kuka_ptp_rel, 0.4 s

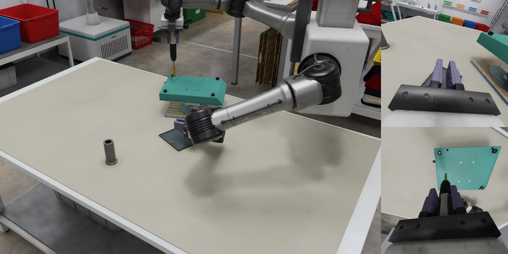R joints 100 38 -90 77 91 -101 -60, 620 -272 343, 1 -11 -99, -99 -17 0, 28. L joints 72 20 -125 103 -33 -80 -57, 535 21 84, 95 -29 -6, -29 -96 0, 12. Torso joints 315. Base. Camera 228 1299 899, 17 -83 -53, -98 -19 -1

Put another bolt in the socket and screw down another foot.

R: PTP_REL {A1 1.72, A2 2.41, A3 -2.58, A4 -6.09, A5 -0.11, A6 1.30, A7 -11.22}
R: GRIP(0.1)
L: PTP_REL {A1 0.70, A2 0.33, A3 0.25, A4 1.12, A5 0.57, A6 -0.19, A7 -0.59}
SET_torso({t1 -7.3})
